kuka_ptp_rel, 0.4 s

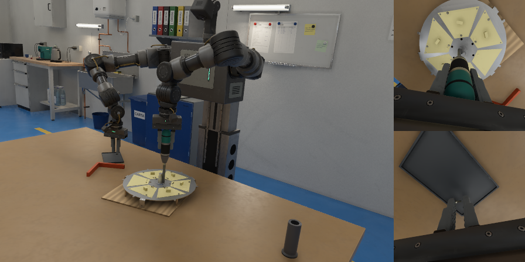R joints 79 45 -123 117 -55 -25 -50, 364 -312 790, 0 -1 -100, 44 -90 1, 14. L joints 103 18 -118 109 -64 4 43, 485 147 958, 1 0 -100, 70 -71 1, 36. Torso joints 789. Base. Camera 1362 953 1353, -77 -58 -26, -61 79 7

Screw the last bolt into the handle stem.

R: PTP_REL {A1 0.49, A2 0.19, A3 -0.73, A4 0.47, A5 0.43, A6 -0.15, A7 -15.13}
L: PTP_REL {A1 -0.04, A2 -0.02, A3 -0.02, A4 -0.07, A5 0.02, A6 -0.01, A7 -0.04}
L: GRIP(0.0)
